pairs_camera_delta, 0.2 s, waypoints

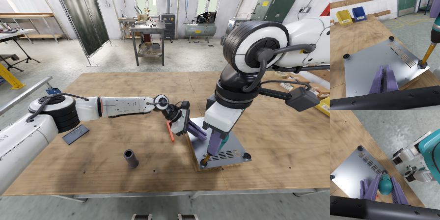R 152 106 327, 10 76 64, -71 51 -49, 33. L 177 121 510, 77 57 29, -25 69 -68, 9. Base. Head 0 45. Camera 543, 0 -71 -71

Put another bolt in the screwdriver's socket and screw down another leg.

R: position x=+0 y=+0 z=+1 rotation rx=+0.0 ry=-0.2 rz=+0.2 grip=-32 | L: position x=-1 y=+4 z=+4 rotation rx=+0.0 ry=-0.4 rz=+0.6 grip=+1 | base forward=+0 left=+0 turn_left=+0.0
